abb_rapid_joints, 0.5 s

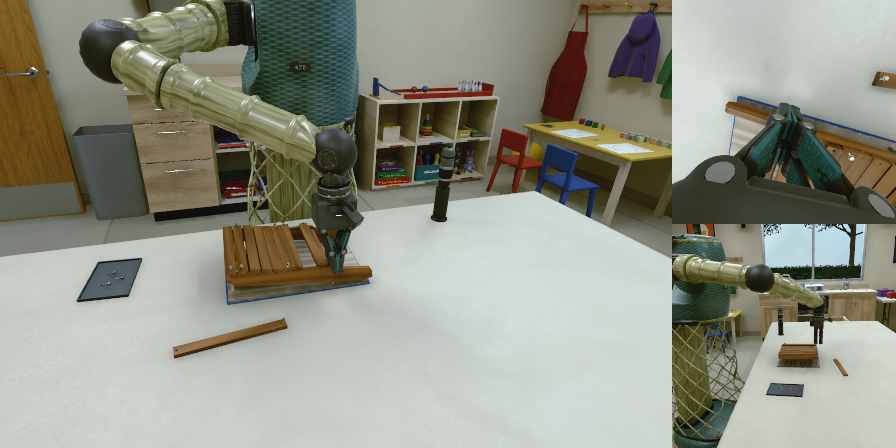R joints 85 20 74 90 86 71 -119, 745 65 72, -1 3 -100, 19 -98 -3, 0. Torso joints 723. Base. Camera 1463 4 517, -89 8 -45, 8 100 2
MoveAbsJ [84.8,19.6,73.7,89.7,85.8,70.7,-119.4], vmax, fine, tool0;
g_MoveTo 0.0;
Set_torso [723.2];
Set_base [0.0,0.0,0.0];

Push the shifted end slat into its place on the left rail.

MoveAbsJ [84.6,19.5,73.5,89.6,85.6,70.4,-119.4], vmax, fine, tool0;
g_MoveTo 0.5;
